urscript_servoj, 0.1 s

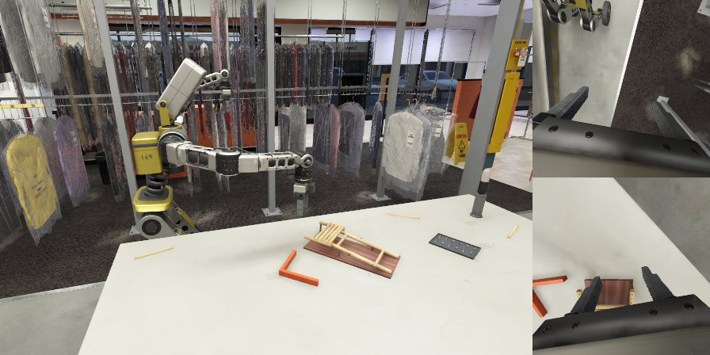R joints 89 52 -94 61 91 -85 -135, 537 -422 107, 1 0 -100, 59 81 1, 70. L joints -7 128 23 80 127 -108 7, 360 439 416, 0 0 -100, -1 100 0, 110. Torso joints 347. Base. Camera 130 -1431 630, 23 91 -34, 97 -25 -2
servoj([1.5544, 0.9128, -1.6398, 1.0655, 1.5962, -1.4900, -2.3586]) # right
rq_move(93) # right
servoj([-0.1171, 2.2318, 0.4059, 1.3992, 2.2087, -1.8816, 0.1169]) # left
rq_move(0) # left
set_torso([0.347])
set_base([0.000, 0.000, 0.0000])

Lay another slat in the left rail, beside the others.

servoj([1.5530, 0.9082, -1.6402, 1.0576, 1.5966, -1.4894, -2.3621]) # right
servoj([-0.1238, 2.2345, 0.4070, 1.3948, 2.2098, -1.8798, 0.1150]) # left
set_base([0.010, 0.000, 0.0000])
